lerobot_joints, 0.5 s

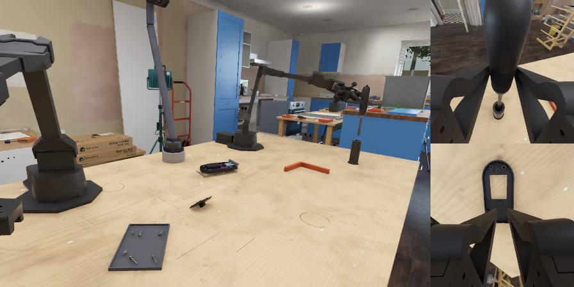R joints -29 26 78 -2 77 4, 468 -707 100, -3 -2 -100, 54 84 -3, 14. L joints -30 10 89 68 50 97, 591 606 286, 86 -32 -39, -35 -94 0, 32. Camera 836 -689 337, -64 74 -23, 75 66 4
{"right_j1.pos": -29.4, "right_j2.pos": 25.6, "right_j3.pos": 77.8, "right_j4.pos": -1.7, "right_j5.pos": 77.4, "right_j6.pos": 3.7, "right_grip.pos": 21, "left_j1.pos": -29.6, "left_j2.pos": 10.3, "left_j3.pos": 88.8, "left_j4.pos": 67.5, "left_j5.pos": 49.9, "left_j6.pos": 97.4, "left_grip.pos": 49}

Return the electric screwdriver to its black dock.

{"right_j1.pos": -33.3, "right_j2.pos": 25.7, "right_j3.pos": 81.1, "right_j4.pos": -0.5, "right_j5.pos": 73.3, "right_j6.pos": 6.0, "right_grip.pos": 21, "left_j1.pos": -29.6, "left_j2.pos": 10.3, "left_j3.pos": 88.8, "left_j4.pos": 67.6, "left_j5.pos": 49.9, "left_j6.pos": 97.4, "left_grip.pos": 41}
